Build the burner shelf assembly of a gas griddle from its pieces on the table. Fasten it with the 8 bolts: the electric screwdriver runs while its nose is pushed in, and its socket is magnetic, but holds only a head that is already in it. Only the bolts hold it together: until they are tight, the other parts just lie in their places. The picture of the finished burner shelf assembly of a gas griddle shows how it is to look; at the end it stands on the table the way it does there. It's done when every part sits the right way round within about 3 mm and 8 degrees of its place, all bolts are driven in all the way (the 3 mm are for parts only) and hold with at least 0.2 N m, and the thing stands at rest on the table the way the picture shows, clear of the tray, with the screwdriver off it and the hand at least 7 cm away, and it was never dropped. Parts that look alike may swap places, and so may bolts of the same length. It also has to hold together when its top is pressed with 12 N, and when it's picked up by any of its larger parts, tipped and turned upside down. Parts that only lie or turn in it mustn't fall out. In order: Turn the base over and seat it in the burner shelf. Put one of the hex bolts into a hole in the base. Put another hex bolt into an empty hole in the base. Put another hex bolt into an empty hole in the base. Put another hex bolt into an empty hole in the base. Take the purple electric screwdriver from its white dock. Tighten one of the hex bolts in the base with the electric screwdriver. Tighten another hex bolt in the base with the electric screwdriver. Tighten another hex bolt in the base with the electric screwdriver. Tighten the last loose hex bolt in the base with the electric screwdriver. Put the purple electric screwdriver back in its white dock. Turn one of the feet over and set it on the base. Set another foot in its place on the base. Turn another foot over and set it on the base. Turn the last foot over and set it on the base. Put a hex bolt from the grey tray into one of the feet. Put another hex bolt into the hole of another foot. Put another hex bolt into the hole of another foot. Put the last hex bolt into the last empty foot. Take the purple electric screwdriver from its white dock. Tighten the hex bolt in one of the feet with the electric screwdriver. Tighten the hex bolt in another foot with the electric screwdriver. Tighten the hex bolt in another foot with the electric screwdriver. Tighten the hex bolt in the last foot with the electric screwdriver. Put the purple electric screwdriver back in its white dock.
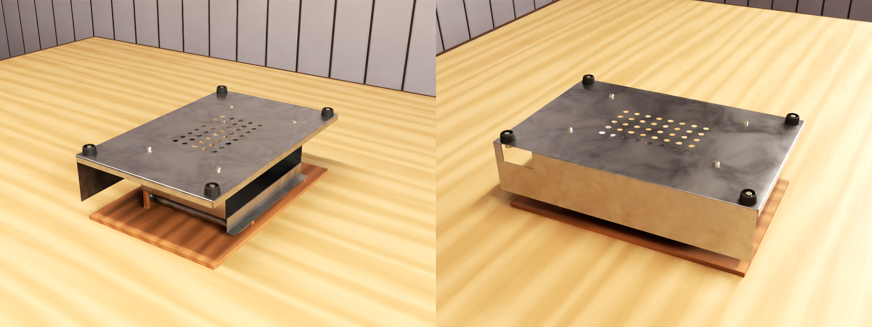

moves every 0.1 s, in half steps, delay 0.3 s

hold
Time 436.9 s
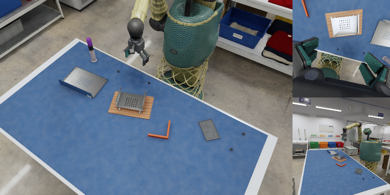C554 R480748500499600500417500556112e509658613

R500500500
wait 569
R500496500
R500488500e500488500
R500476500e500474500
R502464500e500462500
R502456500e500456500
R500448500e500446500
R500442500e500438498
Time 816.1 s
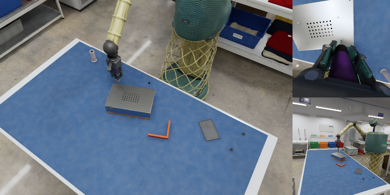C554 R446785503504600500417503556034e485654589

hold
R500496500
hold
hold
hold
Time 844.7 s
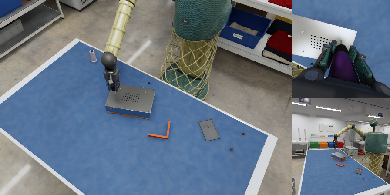C554 R443785478500600499403500524034e482670577

hold
hold
hold
hold
hold
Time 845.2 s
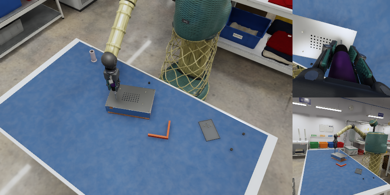C554 R443785478499600500403499524034e483670577

hold
hold
hold
R500498500
R500496500
R500494500
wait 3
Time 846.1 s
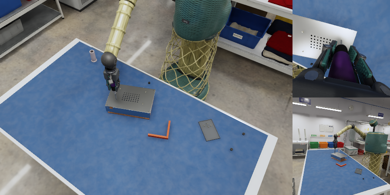C554 R443785478500600499403500524034e483670577

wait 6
R500498502
R500500502
hold
hold
R502500500
hold
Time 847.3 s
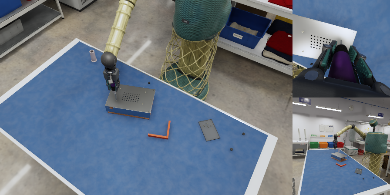C554 R442785478500600499403500524034e482670577

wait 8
R500500500
R500498500
R502496500
hold
hold
hold
R500496500
hold
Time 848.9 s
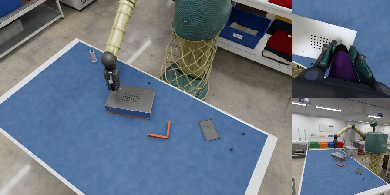C554 R443785478500600499403500524034e483670577

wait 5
R502498500
hold
R500498500
R500498500
R500500500
hold
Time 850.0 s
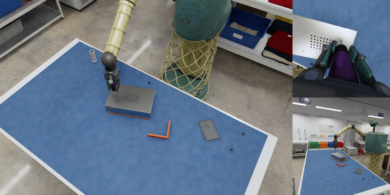C554 R443785478499600499403500524034e483670577

R502500500
hold
hold
hold
hold
